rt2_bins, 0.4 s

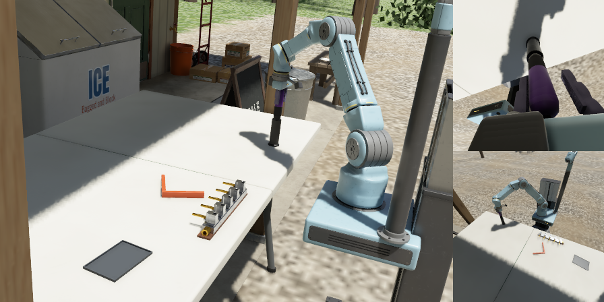R 463 -406 192, 1 0 -100, -19 -98 0, 49. Base. Camera -20 1524 720, 31 -88 -36, -93 -36 9

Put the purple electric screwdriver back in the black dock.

0 128 131 129 128 128 128 87 128 128 128
